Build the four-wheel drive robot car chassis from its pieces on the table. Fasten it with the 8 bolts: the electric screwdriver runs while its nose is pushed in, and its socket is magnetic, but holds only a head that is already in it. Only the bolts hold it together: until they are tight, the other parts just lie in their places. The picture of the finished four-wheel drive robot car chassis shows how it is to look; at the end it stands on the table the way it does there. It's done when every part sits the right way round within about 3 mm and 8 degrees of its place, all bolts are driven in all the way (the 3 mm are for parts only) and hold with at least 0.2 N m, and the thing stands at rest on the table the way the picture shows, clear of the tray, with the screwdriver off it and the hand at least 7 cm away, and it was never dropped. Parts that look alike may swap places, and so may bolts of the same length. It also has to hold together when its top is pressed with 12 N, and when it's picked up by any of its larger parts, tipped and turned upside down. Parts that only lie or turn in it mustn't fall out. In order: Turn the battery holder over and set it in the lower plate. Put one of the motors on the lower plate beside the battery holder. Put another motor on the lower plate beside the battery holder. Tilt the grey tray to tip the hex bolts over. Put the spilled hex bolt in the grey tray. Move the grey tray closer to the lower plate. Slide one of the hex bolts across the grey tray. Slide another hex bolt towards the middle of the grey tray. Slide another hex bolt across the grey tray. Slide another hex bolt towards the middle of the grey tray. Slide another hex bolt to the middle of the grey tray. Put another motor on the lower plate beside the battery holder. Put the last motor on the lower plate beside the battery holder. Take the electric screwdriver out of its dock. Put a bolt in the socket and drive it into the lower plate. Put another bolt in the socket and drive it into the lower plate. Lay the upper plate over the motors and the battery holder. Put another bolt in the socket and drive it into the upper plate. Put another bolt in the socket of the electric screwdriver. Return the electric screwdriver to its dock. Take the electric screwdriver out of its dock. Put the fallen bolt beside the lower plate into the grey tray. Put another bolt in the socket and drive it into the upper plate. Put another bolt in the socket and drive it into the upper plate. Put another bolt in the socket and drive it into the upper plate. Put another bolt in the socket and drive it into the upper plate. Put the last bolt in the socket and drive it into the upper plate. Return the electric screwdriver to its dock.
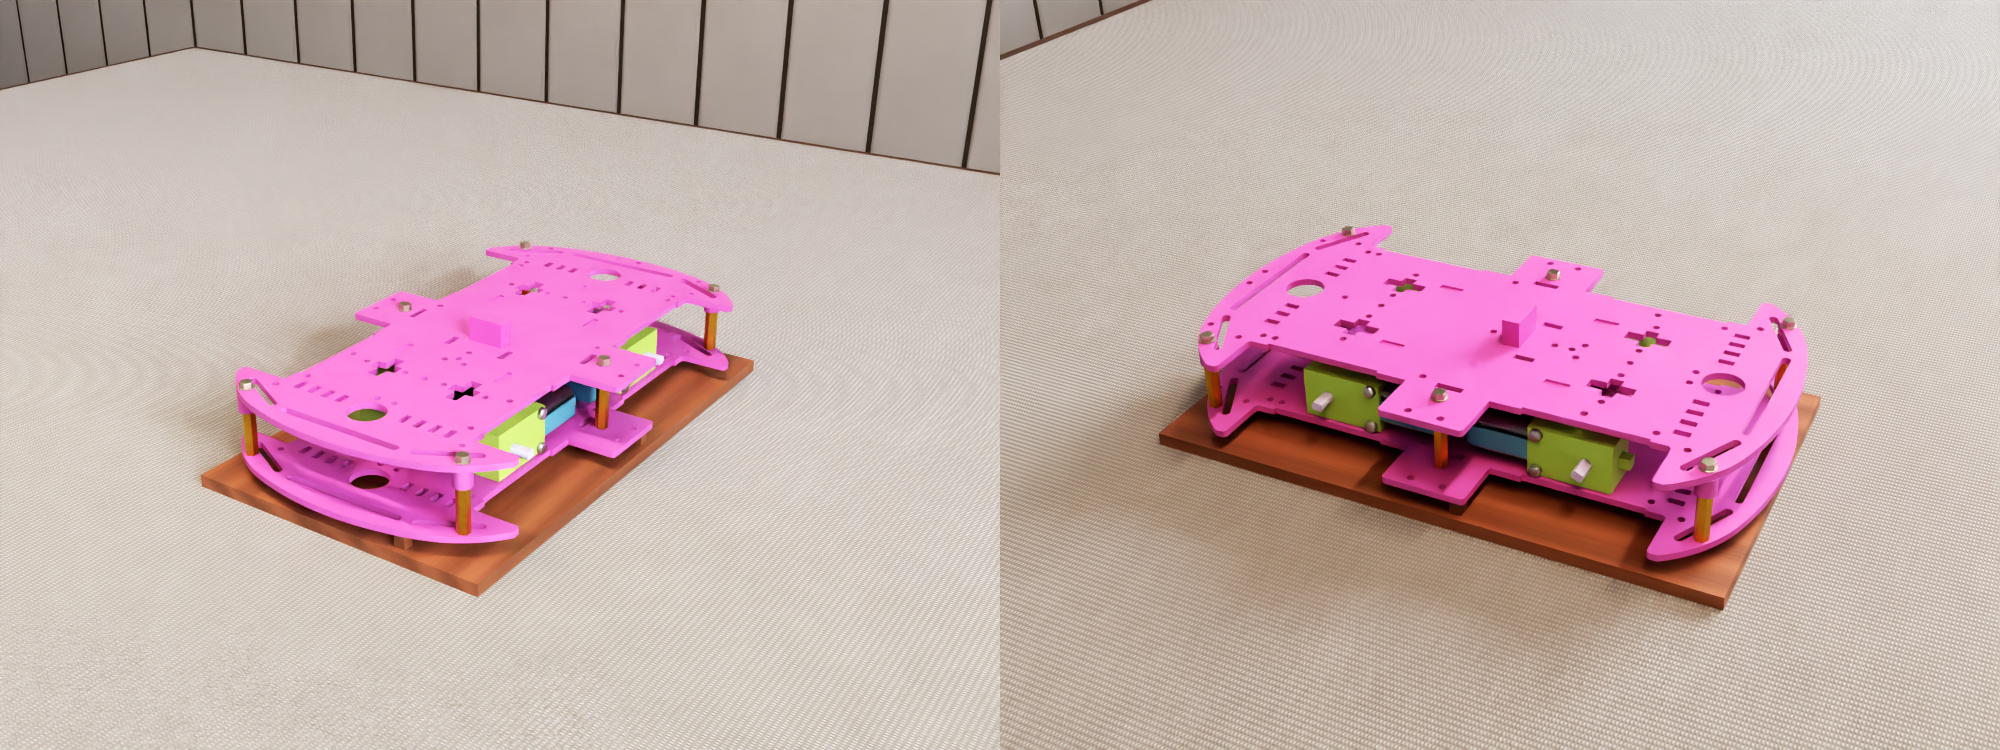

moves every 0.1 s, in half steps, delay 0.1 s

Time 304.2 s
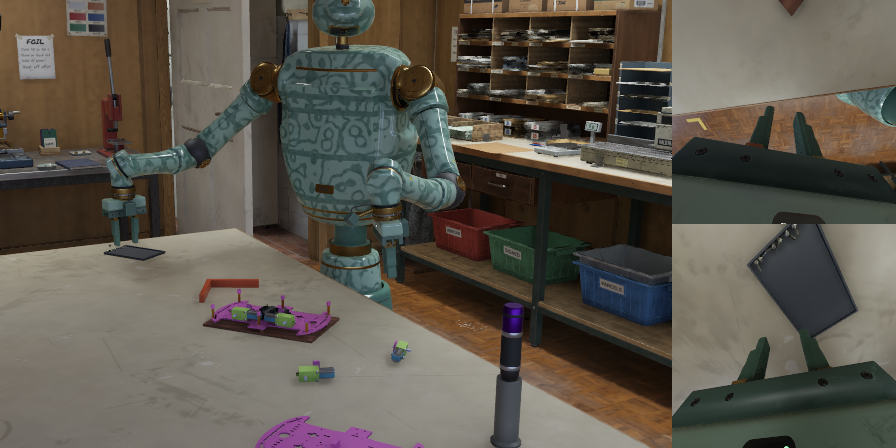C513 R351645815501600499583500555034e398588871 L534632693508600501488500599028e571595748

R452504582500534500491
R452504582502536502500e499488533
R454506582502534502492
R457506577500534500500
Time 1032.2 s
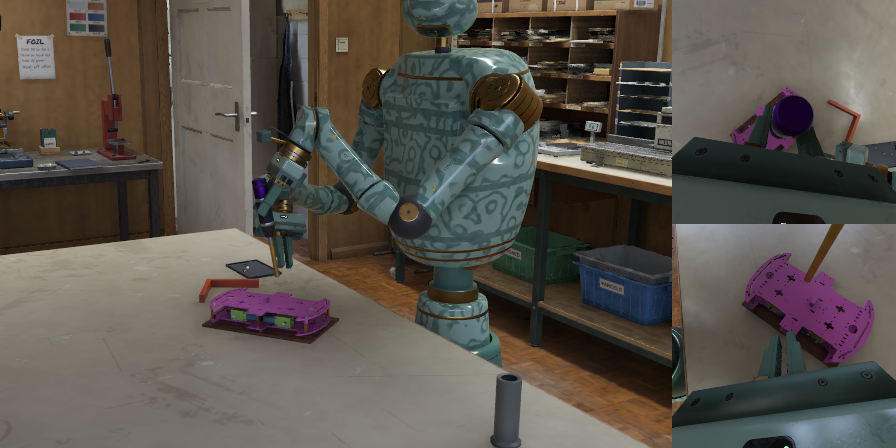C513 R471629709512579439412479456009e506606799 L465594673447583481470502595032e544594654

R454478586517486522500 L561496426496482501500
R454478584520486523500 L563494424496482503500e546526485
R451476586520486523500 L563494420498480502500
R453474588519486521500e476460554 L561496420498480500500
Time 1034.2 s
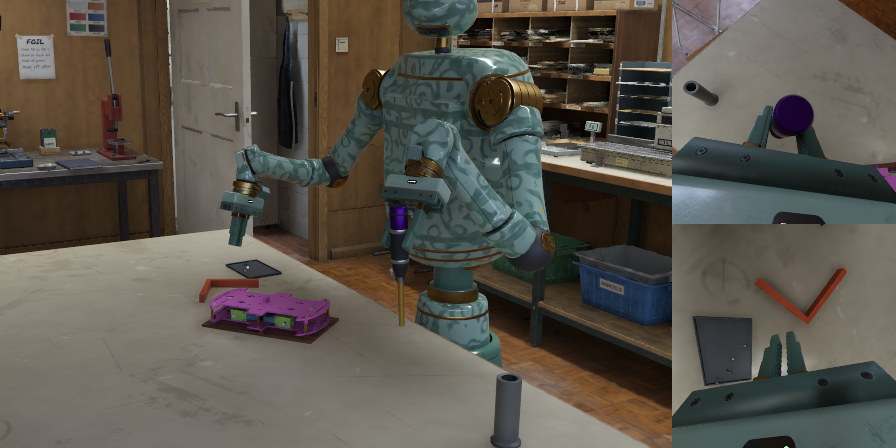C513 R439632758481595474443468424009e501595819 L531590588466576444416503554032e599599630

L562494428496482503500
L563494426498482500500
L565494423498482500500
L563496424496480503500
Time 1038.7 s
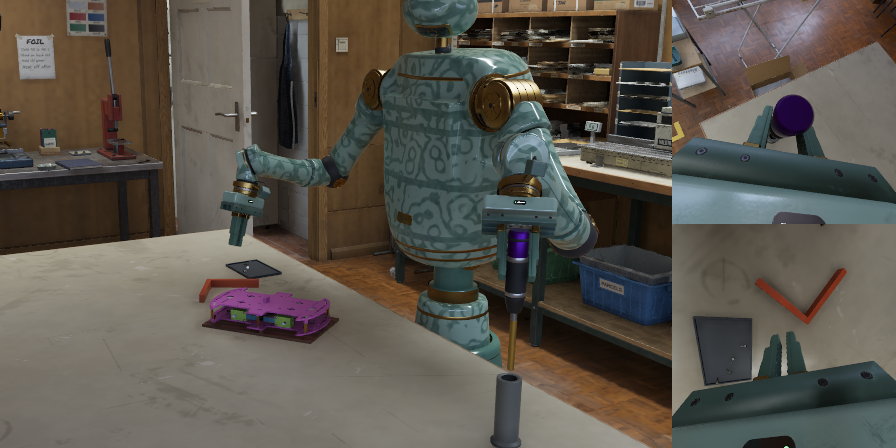C513 R439632758481595475443468424009e501595819 L568590542487572432402500519032e613592624

L502522502
L502518502
L500516502
L500510502
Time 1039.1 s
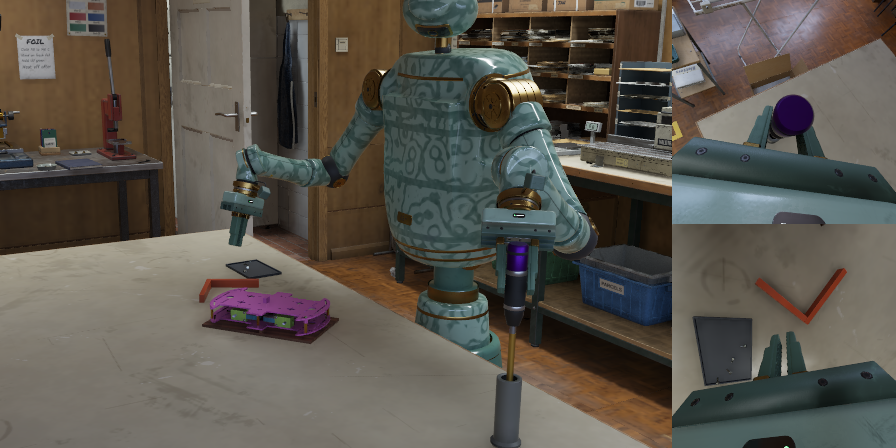C513 R439632758481595475443468424009e501595819 L568595542487572432402501519032e614593626

hold
hold
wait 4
L500498500
L500510500
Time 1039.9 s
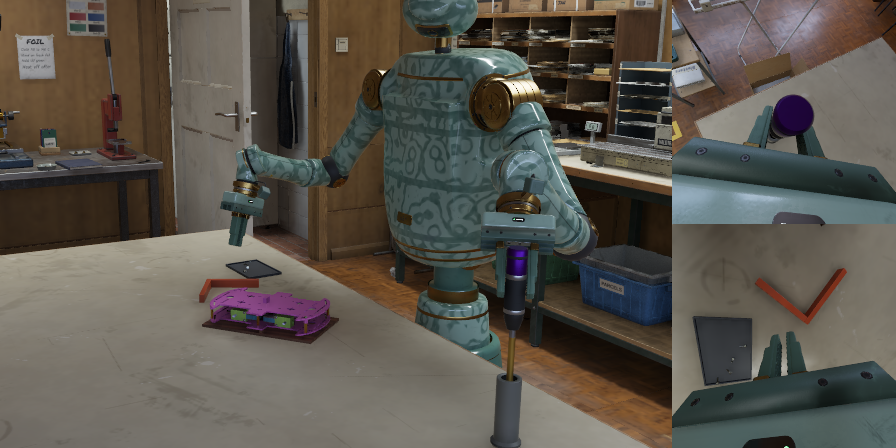C513 R439632758481595475443468424009e501595819 L568596542487572432402500519032e614593626

L502528502
L500544502
L498554502
L500552502
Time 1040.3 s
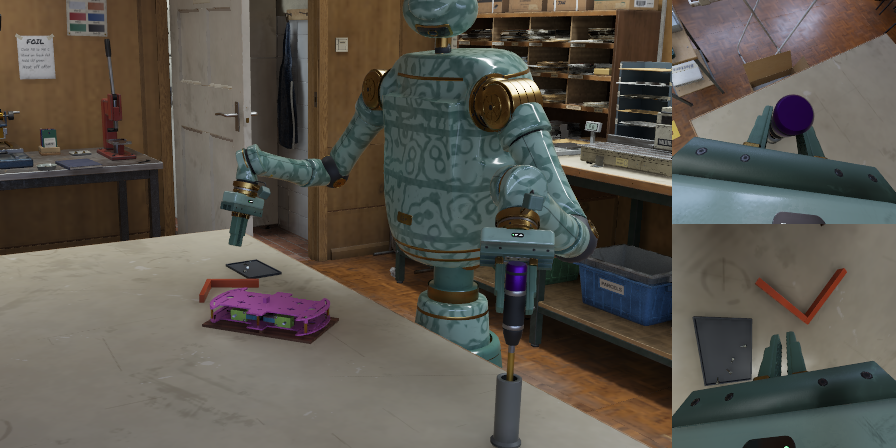C513 R439632758481595475443468424009e501595819 L568605542487572432402501519032e615596630

L502546502
L501538504
L501526504
L500520502
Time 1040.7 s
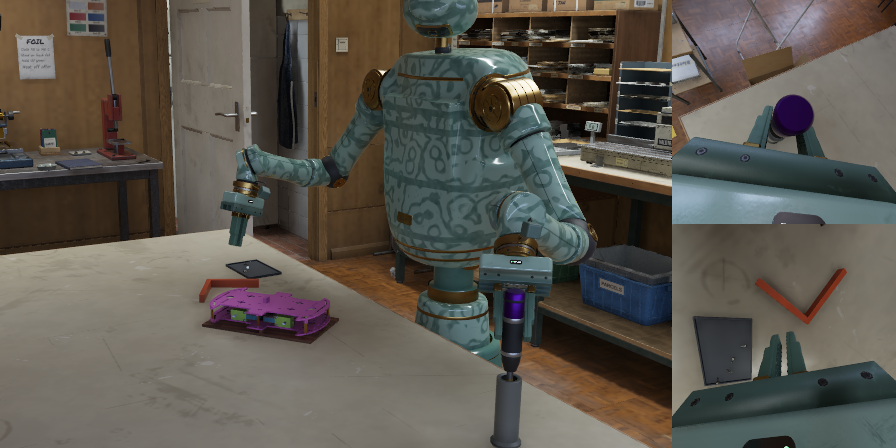C513 R439632758481595475443468424009e501595819 L568614542487572431402501519032e616598633

L500516502
L500510502
hold
hold
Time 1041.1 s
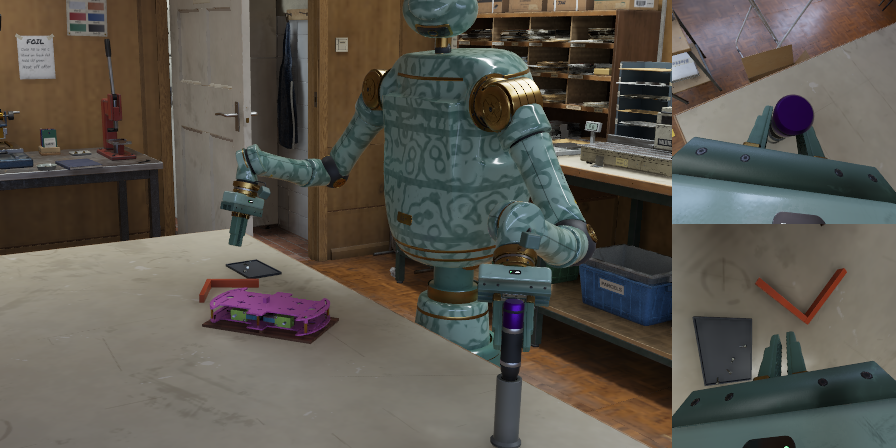C513 R439632758481595475443468424009e501595819 L568617542487572432402501519032e616598634

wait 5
L502500502
L502504500
L500506500
hold
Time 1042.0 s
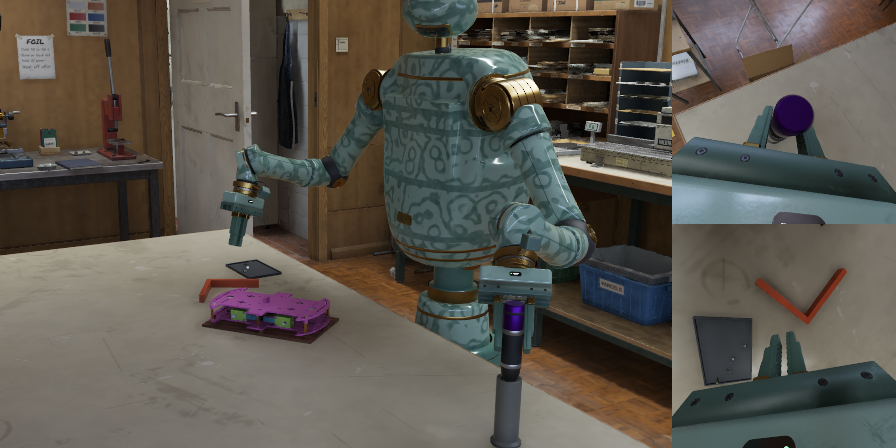C513 R439632758481595475443468424009e501595819 L568618542487572432402500519032e616598635

hold
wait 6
L502500502
L500504502
L500506502
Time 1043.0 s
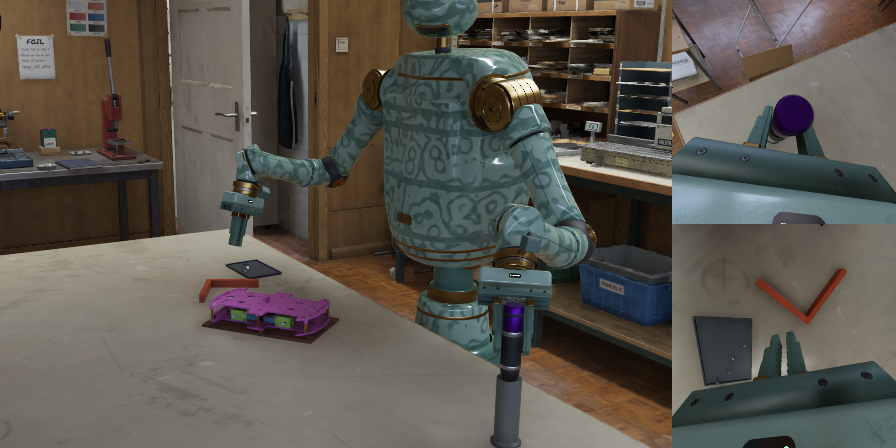C513 R439632758481595475443468424009e501595819 L568618542487571431402500519032e616599635

L500498502
hold
hold
hold
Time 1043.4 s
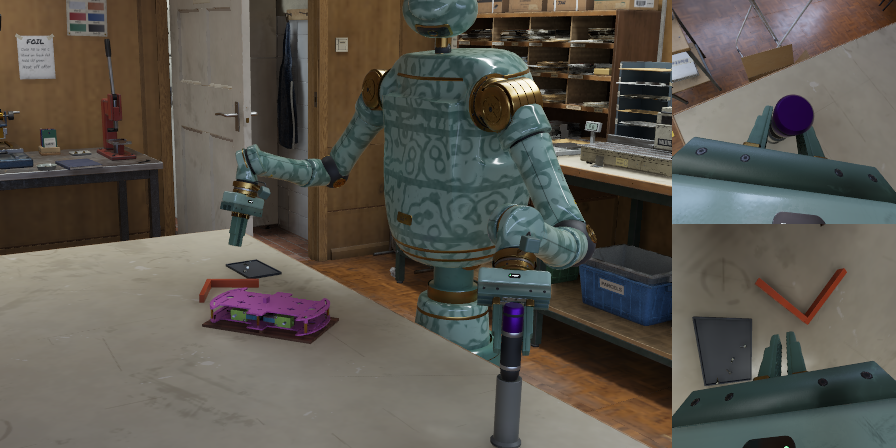C513 R439632758481595475443468424009e501595819 L568618542487571431402501519032e616599635

hold
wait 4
L502498500500500500520
hold
hold
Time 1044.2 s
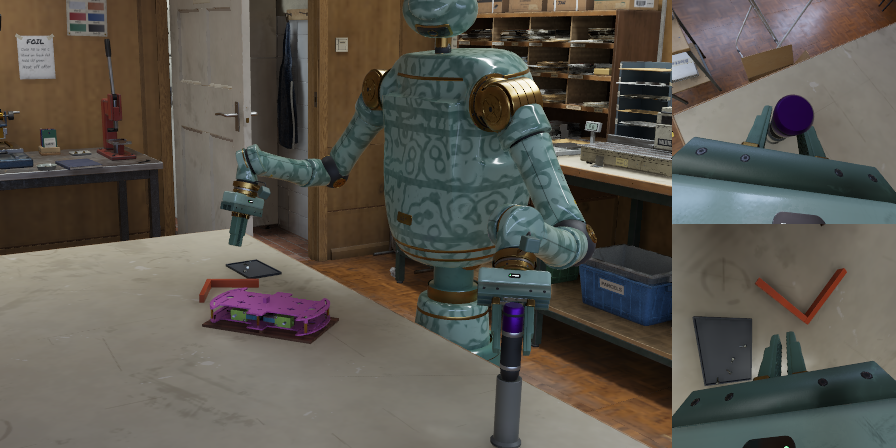C513 R439632758481595475443468424009e501595819 L568618542487571431402501519052e616599635

hold
L501498508
L506492527
L511486543
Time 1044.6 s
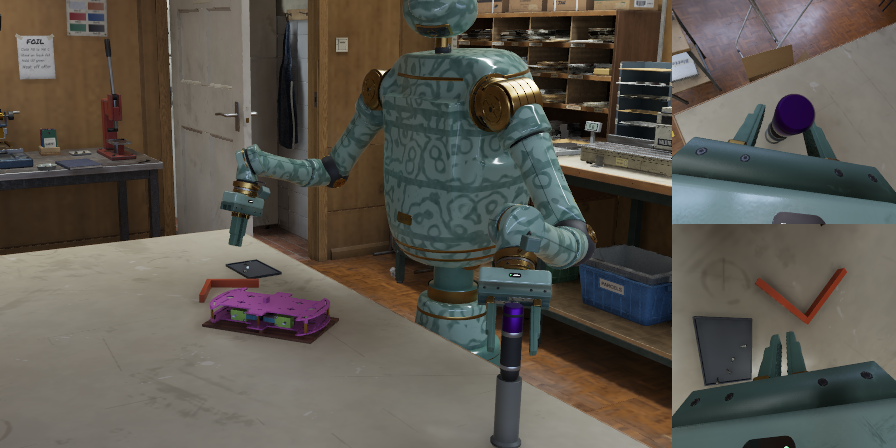C513 R439632758481595475443468424009e501595819 L569618544487571431402501519052e617599637

L510482553
L510480553
L509484543502500500500
L507492529
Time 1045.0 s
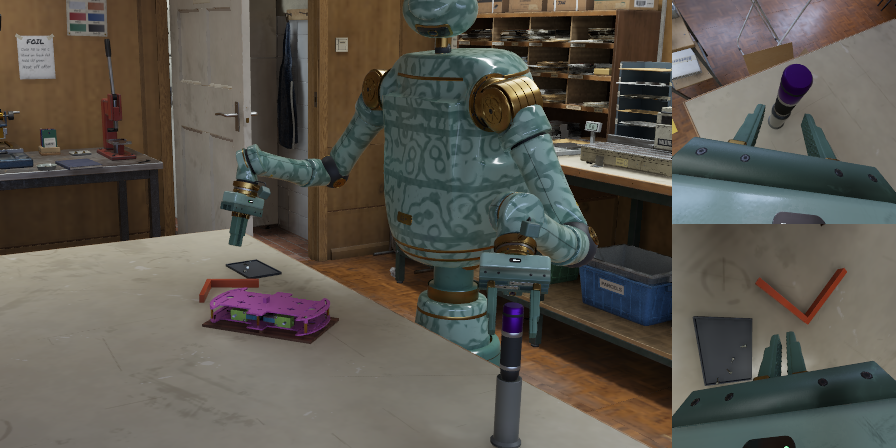C513 R439632758481595475443468424009e501595819 L571613556487572431402500519052e620602644

L504496514
hold
hold
hold
hold
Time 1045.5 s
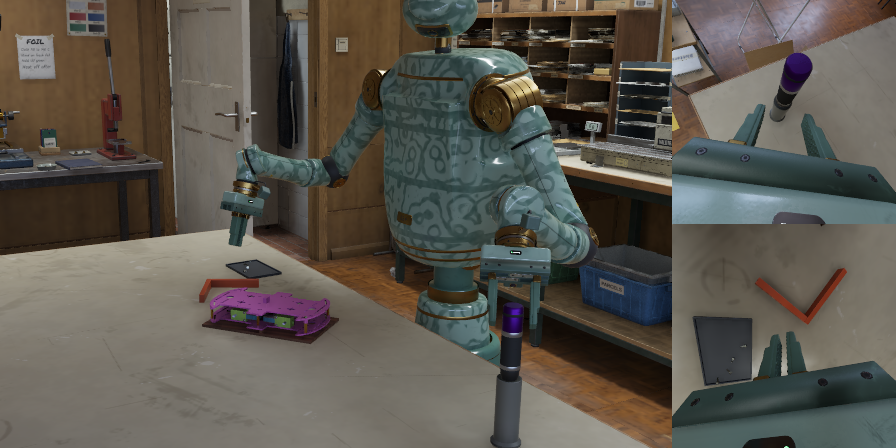C513 R439632758481595475443468424009e501595819 L572613557487572432402500519052e621602645

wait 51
L500502502506500499500
L501506504517500495500
L501506504523500494500
L501504504522500497500
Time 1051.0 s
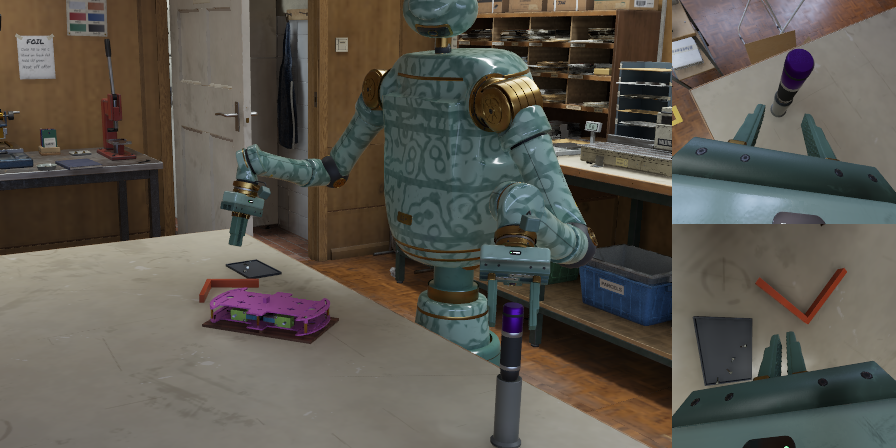C513 R439632758481595475443468424009e501595819 L572614558489579440402501519052e618601641

L501500504516500498500
hold
L500500500
hold
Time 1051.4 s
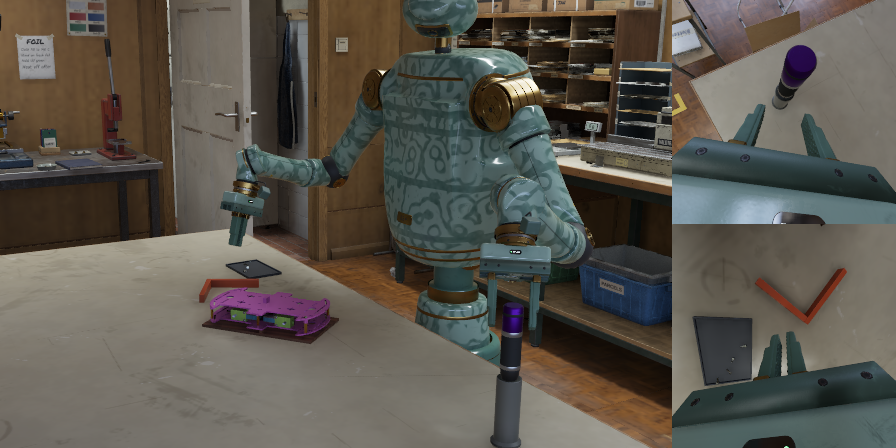C513 R439632758481595475443468424009e501595819 L572614558490583445402501519052e616601638

hold
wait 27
L498504486
L495510468
L492514461
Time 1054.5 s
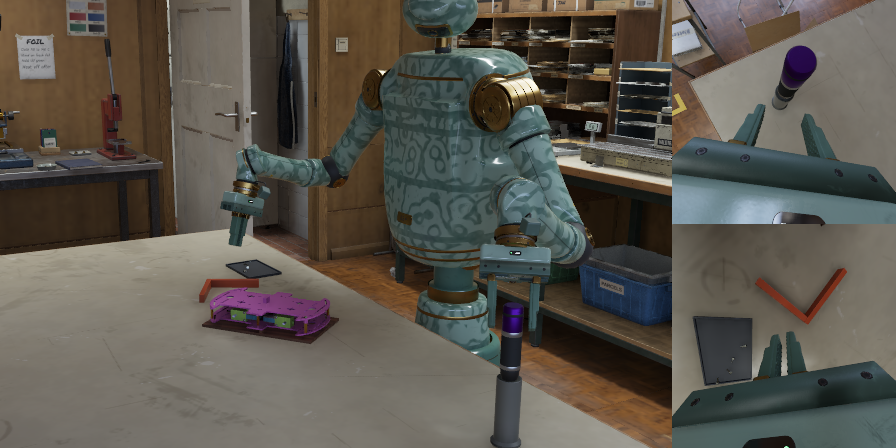C513 R439632758481595474443468424009e501595819 L571615556490583446402501519052e615600636

L492514463500500500500
L493510467
L493508469500500500500
L493508471
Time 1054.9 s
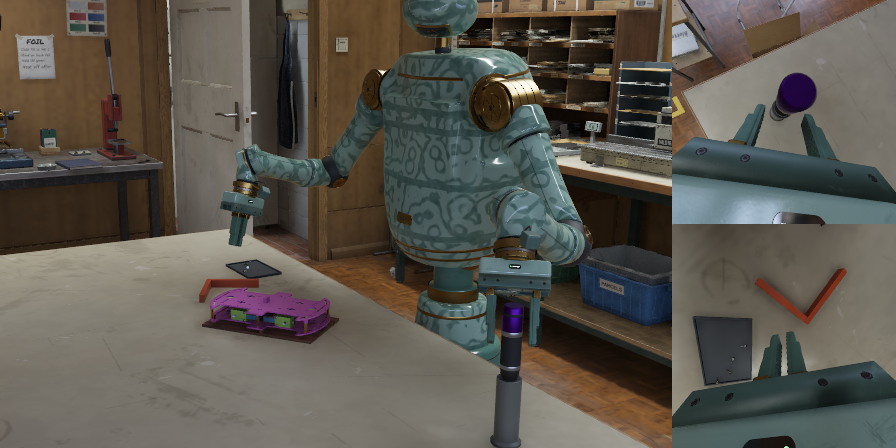C513 R439632758481595475443468424009e501595819 L569618548490584446402501519052e613597631

L496510474
L500504484
L499500494
hold
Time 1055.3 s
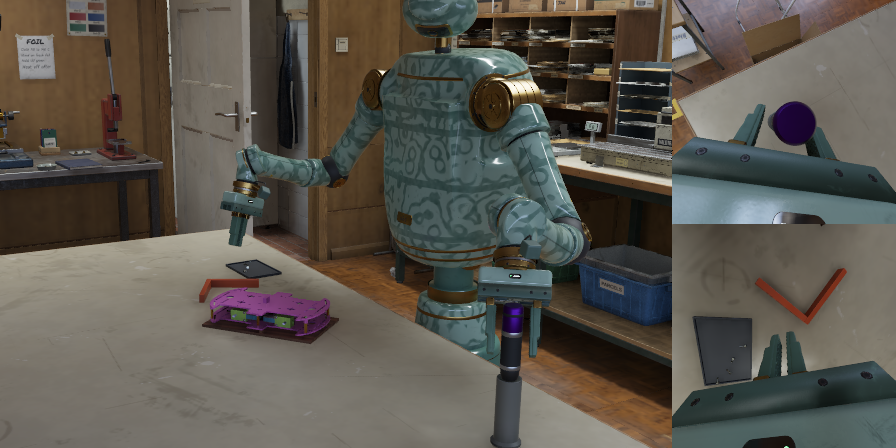C513 R439632758481595475443468424009e501595819 L569619543490584446402501519052e612596629

L500500502500500500460
L502500502500500500460
L502498500500500500462
hold
